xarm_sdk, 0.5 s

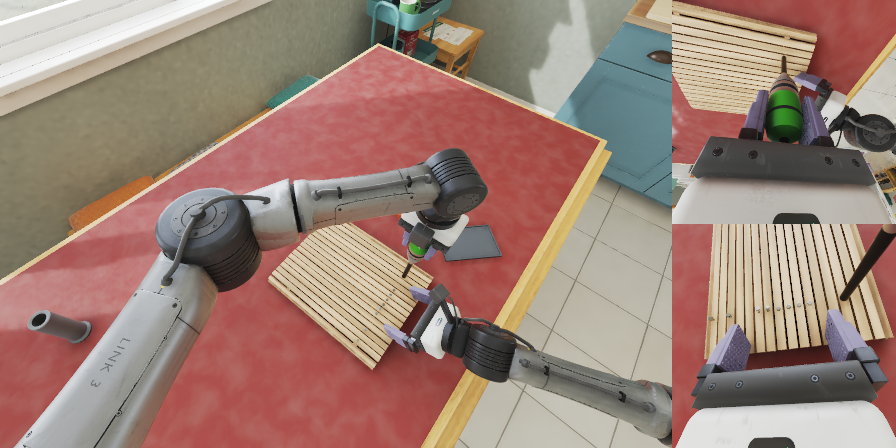R 404 -150 48, 54 66 -53, 78 -63 0, 94. L 496 -164 191, -1 0 -100, -63 -77 0, 37. Base. Head 0 58. Camera 230 0 679, 54 0 -84, 0 -100 0
right.set_servo_cartesian([403.6, -150.0, 47.7, 180.0, -58.2, 50.9])
right.set_gripper_position(850)
left.set_servo_cartesian([495.9, -164.5, 190.7, 179.9, 0.5, -39.3])
left.set_gripper_position(337)
base.move(0.0, 0.0, 0.0)
head.move(-0.3, 57.6)

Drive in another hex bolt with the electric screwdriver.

right.set_servo_cartesian([403.2, -149.9, 46.7, 180.1, -58.0, 50.8])
left.set_servo_cartesian([464.0, -136.0, 209.9, 179.9, 0.3, -39.3])
left.set_gripper_position(251)
base.move(0.1, 0.2, 0.0)
head.move(-0.4, 57.6)
